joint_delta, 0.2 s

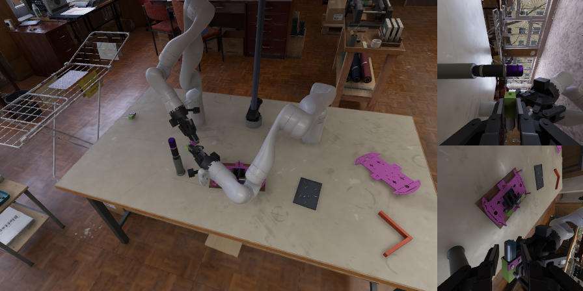R joints 56 25 83 137 -76 70 -135, 413 -179 973, 33 58 -75, 37 65 67, 37. L joints 14 73 -16 66 -71 88 46, 470 -159 955, -51 -86 2, 0 2 100, 18. Camera 1136 250 1712, -66 -28 -69, -32 94 -8

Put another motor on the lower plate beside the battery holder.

R506487513498516497493500 L500500500500500500500491
